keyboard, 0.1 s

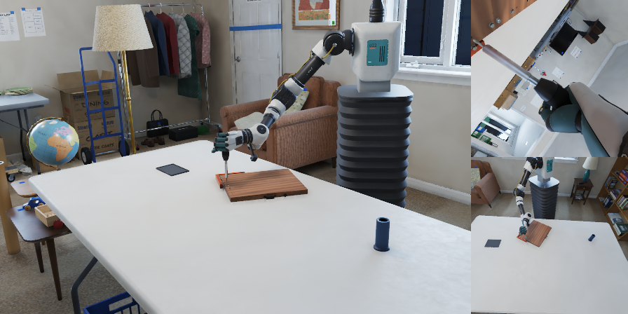R -126 514 1859, -99 4 14, -14 0 -99, 0, tips 35 64 102, 20 38 68, 5 37 67, -10 34 62, -23 34 57. Base. Camera 692, -1 29 96, 100 4 0

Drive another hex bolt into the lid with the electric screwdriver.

> f3
